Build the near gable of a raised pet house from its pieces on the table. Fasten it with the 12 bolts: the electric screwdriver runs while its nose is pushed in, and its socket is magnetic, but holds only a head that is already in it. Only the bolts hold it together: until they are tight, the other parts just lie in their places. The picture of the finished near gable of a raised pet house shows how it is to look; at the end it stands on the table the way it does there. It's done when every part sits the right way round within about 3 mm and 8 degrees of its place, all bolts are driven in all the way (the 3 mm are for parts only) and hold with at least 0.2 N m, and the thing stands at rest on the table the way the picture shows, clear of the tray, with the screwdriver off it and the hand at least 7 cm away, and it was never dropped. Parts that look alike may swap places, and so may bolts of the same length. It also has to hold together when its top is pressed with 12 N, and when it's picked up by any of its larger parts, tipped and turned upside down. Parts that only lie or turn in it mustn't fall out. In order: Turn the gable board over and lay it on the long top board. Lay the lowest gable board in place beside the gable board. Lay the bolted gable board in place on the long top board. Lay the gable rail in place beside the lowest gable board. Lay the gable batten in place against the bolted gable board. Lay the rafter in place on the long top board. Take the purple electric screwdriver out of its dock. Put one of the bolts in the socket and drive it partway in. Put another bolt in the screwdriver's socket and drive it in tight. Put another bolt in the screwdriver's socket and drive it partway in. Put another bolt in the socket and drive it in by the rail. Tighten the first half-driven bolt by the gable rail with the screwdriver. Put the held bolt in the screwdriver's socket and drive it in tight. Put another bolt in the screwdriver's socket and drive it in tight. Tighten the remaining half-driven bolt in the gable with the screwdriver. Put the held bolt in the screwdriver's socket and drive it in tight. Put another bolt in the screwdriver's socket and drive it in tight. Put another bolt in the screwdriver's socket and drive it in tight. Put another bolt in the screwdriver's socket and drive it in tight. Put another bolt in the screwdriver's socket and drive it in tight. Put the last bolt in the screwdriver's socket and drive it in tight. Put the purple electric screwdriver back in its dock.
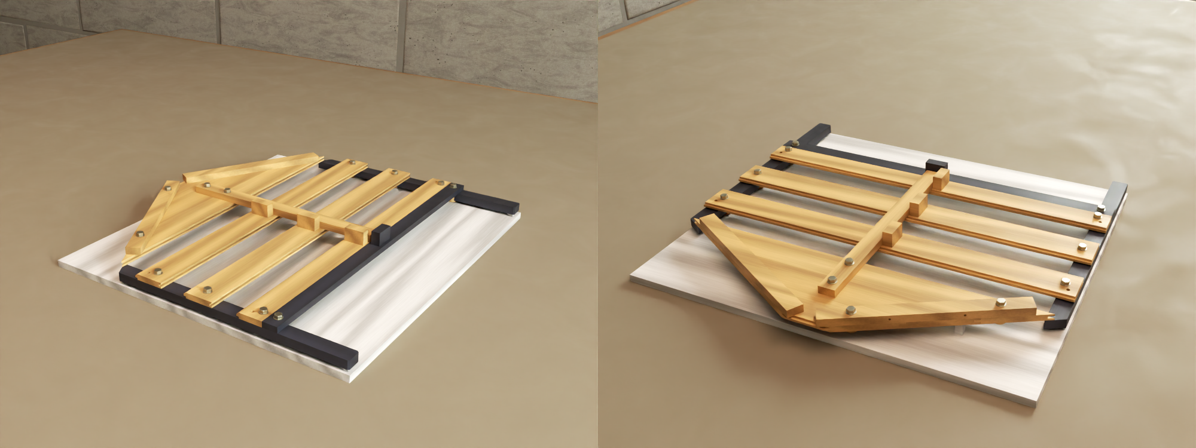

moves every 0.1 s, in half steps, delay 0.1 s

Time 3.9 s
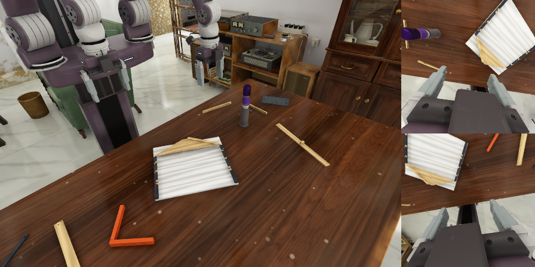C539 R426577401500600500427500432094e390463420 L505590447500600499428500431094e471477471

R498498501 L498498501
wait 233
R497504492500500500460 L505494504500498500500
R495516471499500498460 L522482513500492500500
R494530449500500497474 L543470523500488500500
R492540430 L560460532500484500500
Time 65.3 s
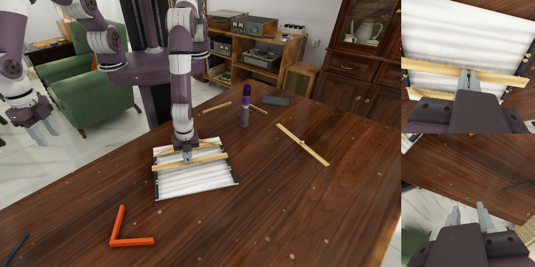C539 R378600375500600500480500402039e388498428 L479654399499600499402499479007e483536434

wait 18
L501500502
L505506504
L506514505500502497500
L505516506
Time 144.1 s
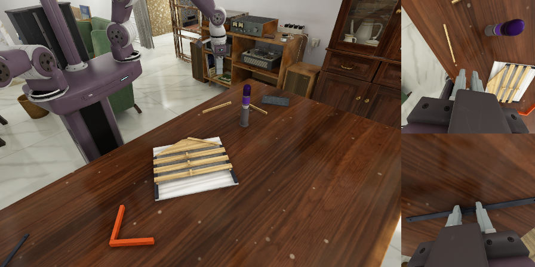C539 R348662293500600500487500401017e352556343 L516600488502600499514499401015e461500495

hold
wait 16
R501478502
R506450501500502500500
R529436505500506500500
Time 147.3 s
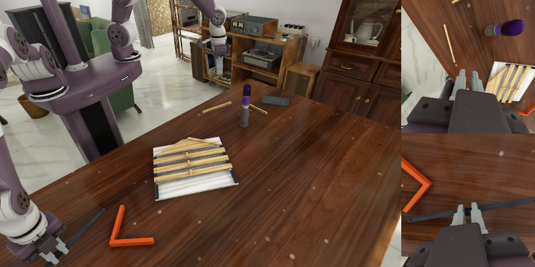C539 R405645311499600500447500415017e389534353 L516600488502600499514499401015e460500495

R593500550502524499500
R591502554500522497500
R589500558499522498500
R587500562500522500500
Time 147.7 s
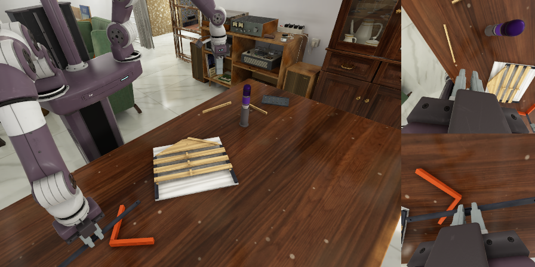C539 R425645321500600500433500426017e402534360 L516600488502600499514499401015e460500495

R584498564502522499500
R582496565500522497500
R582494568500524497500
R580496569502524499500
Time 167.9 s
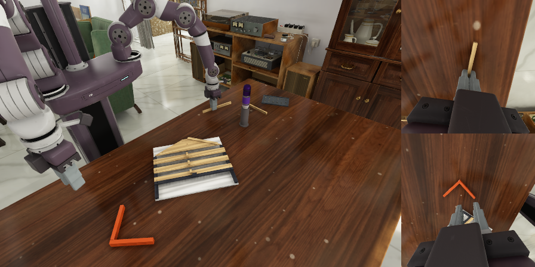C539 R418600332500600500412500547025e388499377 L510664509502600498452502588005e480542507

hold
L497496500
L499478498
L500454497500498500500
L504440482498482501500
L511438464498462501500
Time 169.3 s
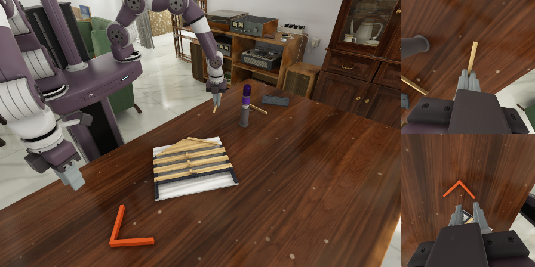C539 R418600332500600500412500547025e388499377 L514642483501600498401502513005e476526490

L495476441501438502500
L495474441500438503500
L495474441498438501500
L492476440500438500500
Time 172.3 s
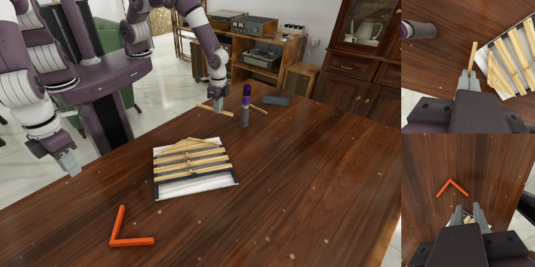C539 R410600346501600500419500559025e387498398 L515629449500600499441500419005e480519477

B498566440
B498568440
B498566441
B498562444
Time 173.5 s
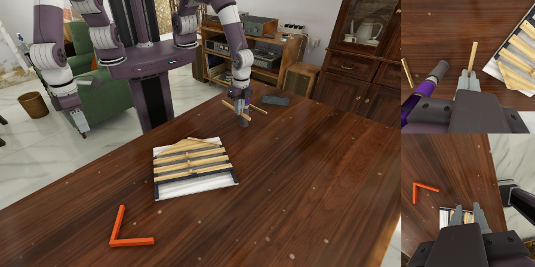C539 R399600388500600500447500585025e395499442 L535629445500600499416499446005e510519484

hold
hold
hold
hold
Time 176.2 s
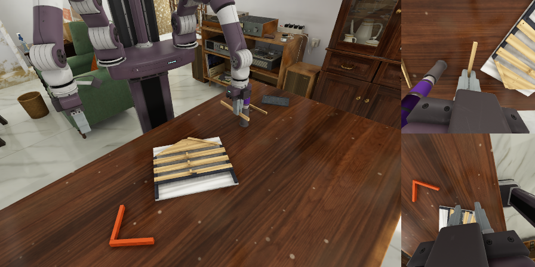C539 R403601389504600499441503581030e397498443 L531629443497600495416495446005e509518484

R591516531492458476500 L423496458472498526500
R602516538492452473500 L412494457471500532500
R605518546493448470500 L407492457472502536500
R603518553494448469500 L404492463475504539500
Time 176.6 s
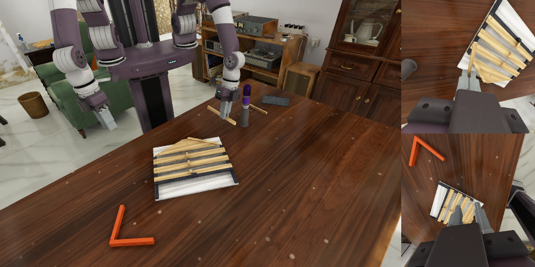C539 R424605396522597498420520556030e402499445 L513628434477595477420469449005e506519484

R599518561494446469500 L399492469479504541500
R594518567495446466500 L399490473481506542500
R588518573495446466500 L399490479484510542500
R584518577496446465500 L411492485491510537500
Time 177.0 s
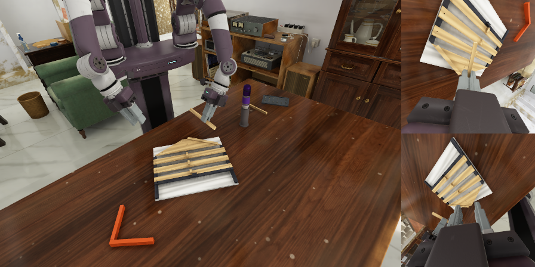C539 R444609409542590506411540521030e407502446 L492627429450581468431441458005e503524483

R578516579496444465500 L437492493493508528500
R573516583498444464500 L462494496496506518500
R569516591498444464500 L478496501498504511500
R557512582499452468500 L488496501
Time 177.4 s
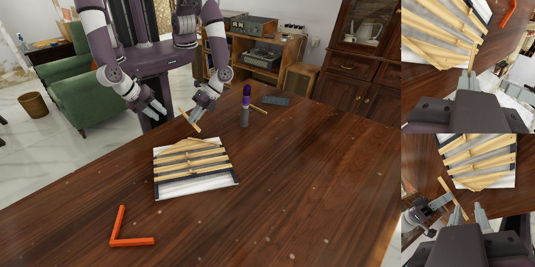C539 R460613426557579525422561485030e413509446 L482626427438572469439431462005e502528481

R538508564502464476500 L494496502500500503500
R521504541501478484500 L497498502
R511502522500488490500
R504498512501494494500
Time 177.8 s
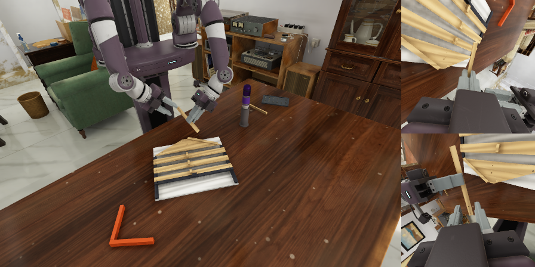C539 R466615435560571536435570471030e416514446 L481626427437571469440430462005e502528481

R500498507
hold
R500498503
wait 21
R501502504
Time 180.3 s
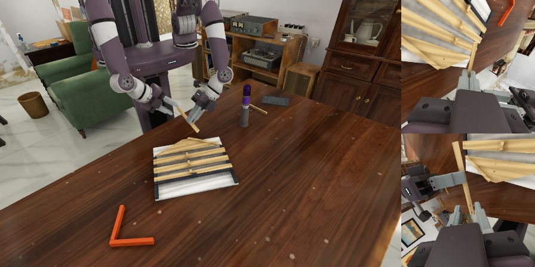C539 R467615436561571537436571471030e416514446 L481626427437571469440430462005e502528481

R510514510499498498500
R521528517499496498500
R529534521497496500500
R531536524497498500500
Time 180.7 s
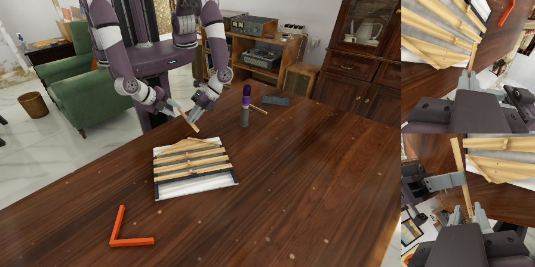C539 R471620439560571537437571468030e420518445 L481626427437571469440430462005e502528481

R526530521
R516520515499500498500
R506510508
hold
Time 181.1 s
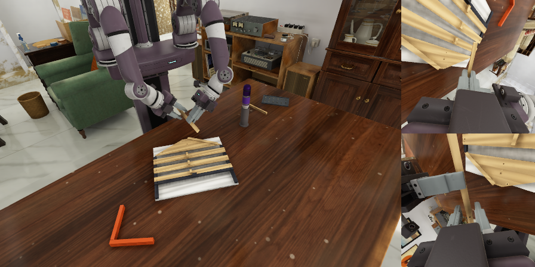C539 R475625442560571537437571468030e423522446 L481626427437571469440430462005e502528481

hold
R500498500500500500470
hold
R500498503
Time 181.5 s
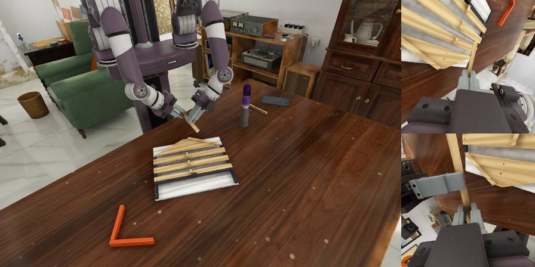C539 R475625442560571537437571467013e423522445 L481626427437571469440430462005e502528481

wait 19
L498498501500500500514
L498498501500500500513
hold
hold
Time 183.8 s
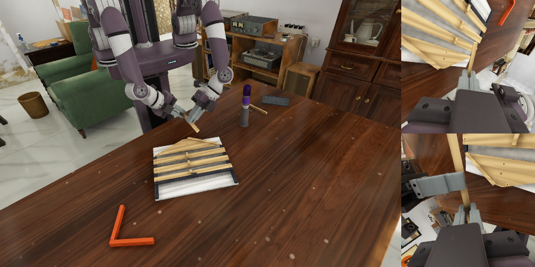C539 R475625442560571537437571468012e423522446 L481626427437571470440430462005e502528480

hold
hold
L502496503
L517480509
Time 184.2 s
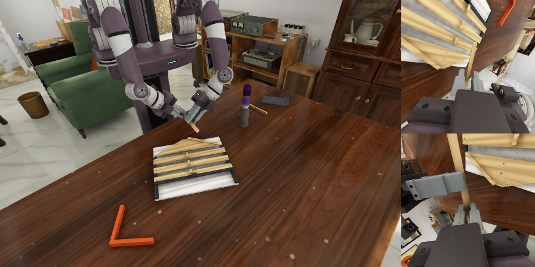C539 R475625442560571537437571468012e423522446 L482626427437571469440430462018e502528481

L535462516499498498500
L561454514502490493500
R500498500 L585454506509482488500
R495500486494506509500 L600462499514474485500
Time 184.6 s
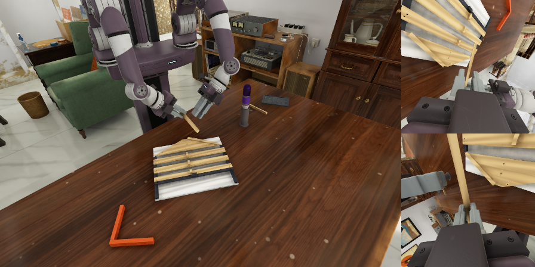C539 R475625442560571537437571468012e423522445 L494618429442574467440433456018e506520486

R493508470490512523500 L606472497517470482500
R501530459486516538500 L608478503518468481500
R512552450480522550500 L610478512518468481500
R519562445477522555500 L605480526518468481500
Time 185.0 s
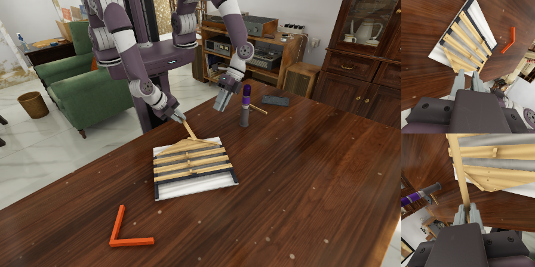C539 R475632433543587524418549471012e429521446 L517612430460585465445447436018e512515490

R519564445474520555500 L599480538519468483500
R517566447474518552500 L594478547521468481500
R517570449474516548500 L591478557522468483500
R512560463478510534500 L588478569524468485500
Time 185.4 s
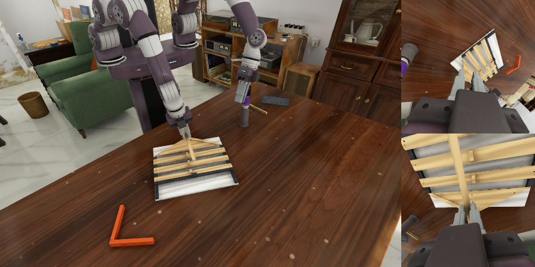C539 R479646422508599506403509478012e446531444 L538608439478593470457464418018e515509495

R505544481488504517500 L582480578524470485500
R499526496 L571476587524470485500
R496514501498500501500 L559476591525470486500
R497506500 L549474594526470488500
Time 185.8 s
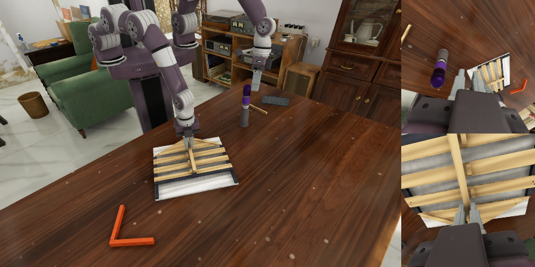C539 R480653419500600501402501479012e450538445 L554604456492598482474481405018e517504502

R498504501 L541476594527472489500
L529480578522478493500
L516486558516484495500
R497498500 L507492535510490497500
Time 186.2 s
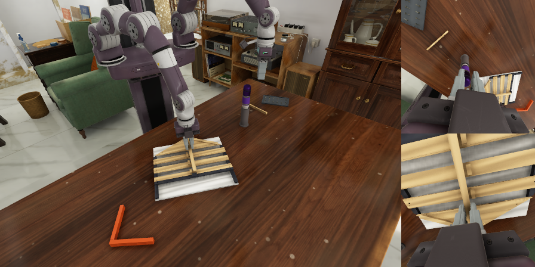C539 R480654420500600501402500479012e450539445 L561600472499600496489496401018e517500508

L502496519506494498500
L499498508503498498500
L499498506
hold
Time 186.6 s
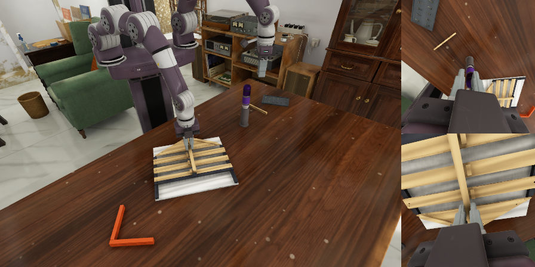C539 R480654419500600501402500479012e450539445 L562600475500600499492499400018e517500508

hold
L496498501
hold
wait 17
R498504501498500501500
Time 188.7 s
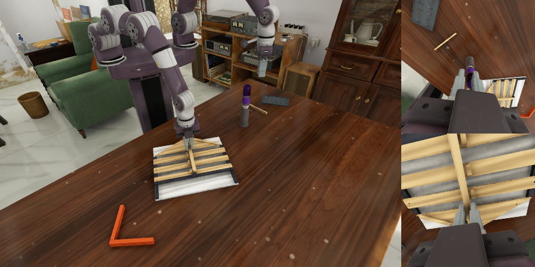C539 R480654419500600501402500479012e450539445 L562600475500600499492499400018e517500508

R498514501497502500500
R497520500497502500500
R494516499
R493510500
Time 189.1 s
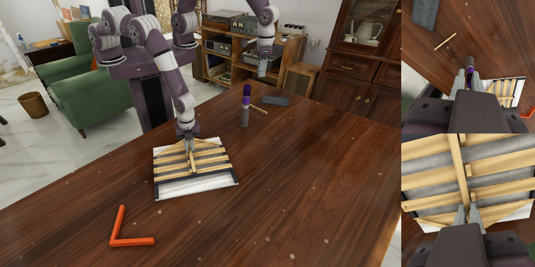C539 R480658419500600500402500480012e451542445 L562600475500600499492499400018e517500508

R493506500
R494506502
R496506501
hold
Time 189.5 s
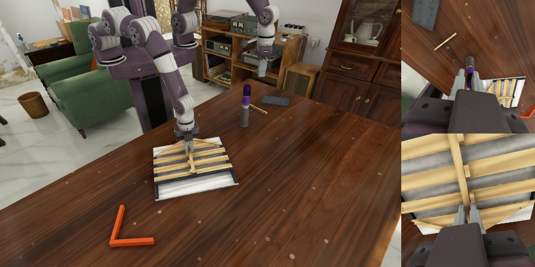C539 R479658419500600500402500480012e451542444 L562600475500600499492499400018e517500508

hold
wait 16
R494504502
R494502502
R493500500500498500500
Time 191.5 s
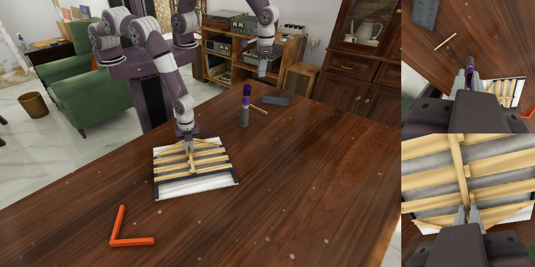C539 R479658419500600499402500480012e450542444 L562600475500600499492499400018e517500508

hold
R494500502
R495502504
hold
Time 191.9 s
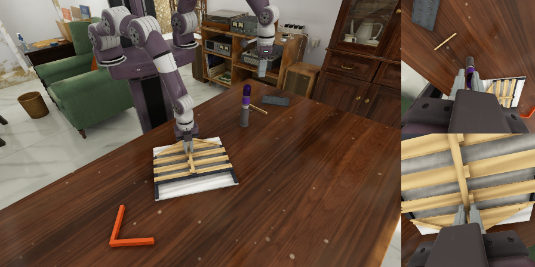C539 R479659419500600499402500479012e450542444 L562600475500600499492499400018e517500508

R495502504
hold
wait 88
R494502502501500502514 L499506506500504500526
R494502502501500502508 L505528519500514500500
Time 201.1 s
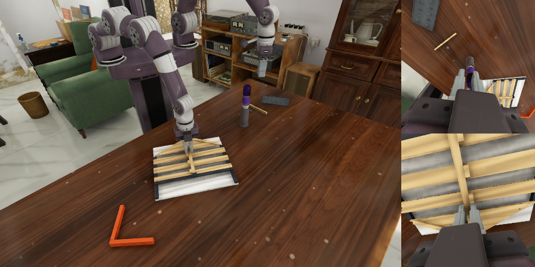C539 R479659419500600499402500479017e450542444 L562601475500600499490499400027e517500508

R496492501 L510552533500524500500
R496468501500502500500 L514572545500534500500
R490440493499504498500 L517580552502540499500
R473428478500510500500 L515584556500540497500
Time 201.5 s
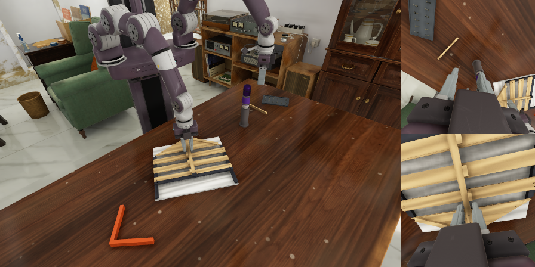C539 R478652419500600499402500480020e449536445 L565615484500600499468499405044e524507509

R457428463501514502500 L512586556499540498500
R441440452501518502500 L512586556499542498500
R429448446500522500500 L514588558500542497500
R423450445500524500500 L511586557500542497500
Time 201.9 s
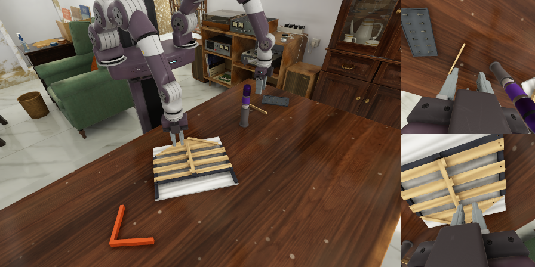C539 R466639409500600499400500493020e439525440 L569634496500600499441499420044e533519513

R421450449500524500500 L508574550500536497500
R422450454501524502500 L503554538502526499500
R422450456501524502500 L503534523502518499500
R416450459500524500500 L502518513500510497500
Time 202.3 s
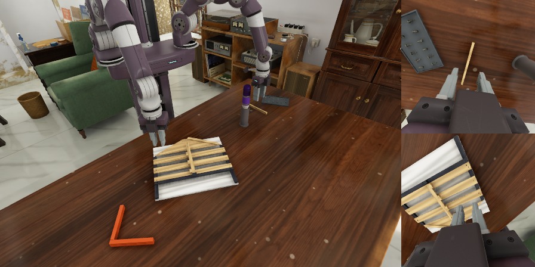C539 R450629399500600500401500510020e427517437 L571647504500600500425500434044e539528516

R414450463500524500500 L498508507499504498500
R412448467501524502500 L498502504
R414448473500522503500
R412450477500522503500
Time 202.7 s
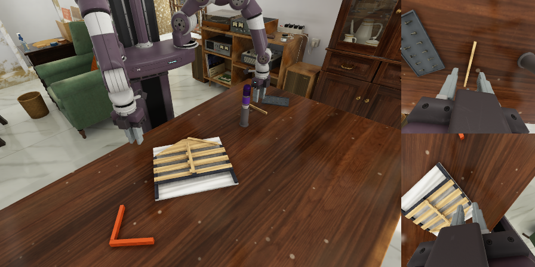C539 R432618392500600500404501527020e415509436 L571649505500600499424500435044e540530516

R410452481501524502500
R408450482500524500500
R409450483500524500500
R410450491501524502500
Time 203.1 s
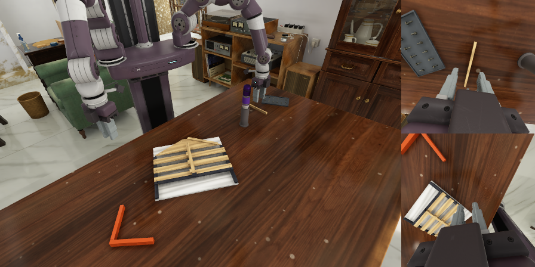C539 R413608389501600500410501543020e403502438 L571649505501600499424500435044e540530516

R421454495501522502500
R443466498501516502500
R462478499500510503500
R478488501
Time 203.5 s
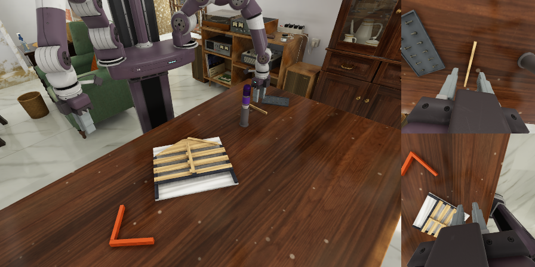C539 R401601388500600500416500554020e397498441 L571649505501600499424500435044e540530516

R490494503500502500500
R494496502
hold
R496498501
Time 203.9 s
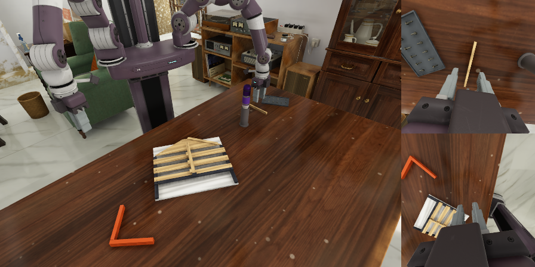C539 R400600388500600500416500555020e396498441 L571649505501600499424500435044e540530516

L498498501500502500500
hold
hold
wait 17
L498498501500500500479
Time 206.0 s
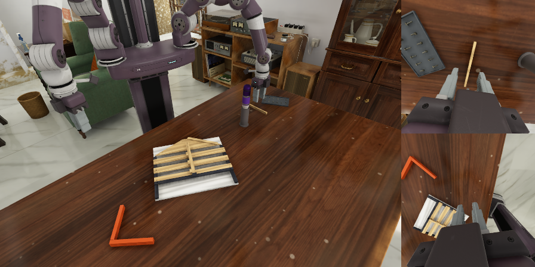C539 R399600388500600500416500555020e396498441 L571649505500600499423500436044e540530516

L502512493502500499500
L508530484
L509546478500502497500
L509556478500502497500
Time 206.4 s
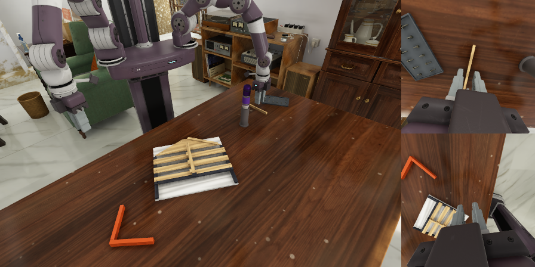C539 R399600388500600500416500555020e396498441 L572655502501600500423501436023e541536514

L506552485
L504538492
L500520497
hold
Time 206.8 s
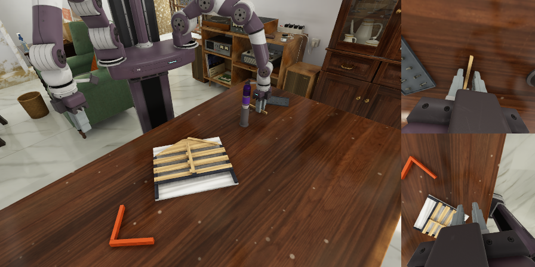C539 R399600388500600500416500555020e396498441 L573664499502600500423501436023e543544511

hold
hold
L500498503500500500477
hold
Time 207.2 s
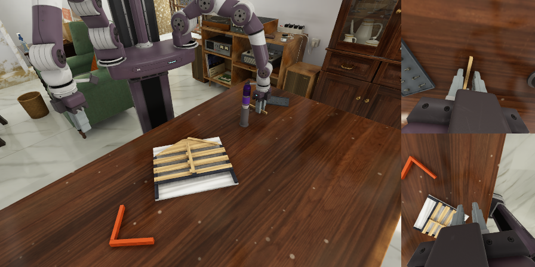C539 R399600388500600500416500555020e396498441 L573664500502600500423502436022e542544511

L498498501
hold
hold
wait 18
R501500502500500500509 L498496501
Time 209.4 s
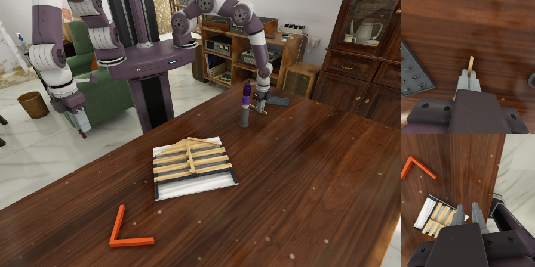C539 R399600388500600500416500555020e396498441 L573664500502600500423502436006e542544512

R522504506498494494500 L497476500
R552510513496484485500 L498448497
R577514522494474479500 L493422488497500500500
R594518531493468475500 L489408476494500499500
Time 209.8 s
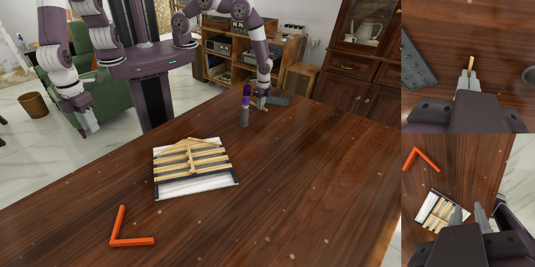C539 R410602390509600498411509545029e398497442 L573654498503600499423502436006e540535512

R600520539495466471500 L485408464493502500500
R599522545497464470500 L481412452491502502500
R599522551499462468500 L480412447490500503500
R595518559499462468500 L478410449488500504500
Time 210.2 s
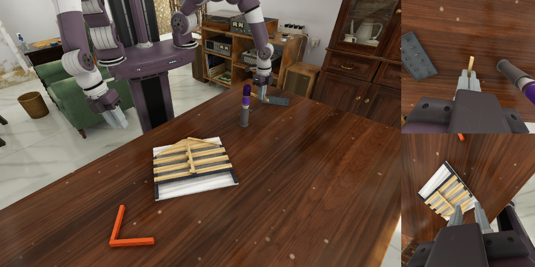C539 R431607399529596500406528521029e404499443 L569635489503600494422498437006e533520510

R592516565500462467500 L474406449488502504500
R589516571502460466500 L470406450488502504500
R585516576502460466500 L467408450488502507500
R581514579505460466500 L466412448488502507500
